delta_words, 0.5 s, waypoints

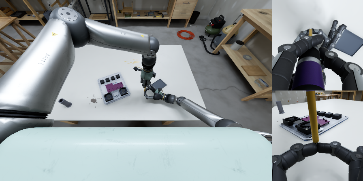R 71 678 379, -94 4 34, 35 0 94, 0, tips 0 -9 129, 23 86 142, 0 4 130, -23 78 145. L 78 556 388, 5 100 5, 48 -6 87, 24, tips 0 9 144, 23 -1 147, 0 -33 146, -23 10 140. Base. Head 0 60. Camera 749, 0 87 50, 100 0 0

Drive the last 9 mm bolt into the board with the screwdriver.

R down 1 open 1t500505496i500501500m500494497r500500500 L down 1 away 1 ccw 2 close 15t500483491i500501499m500527491r500501499 B500500500
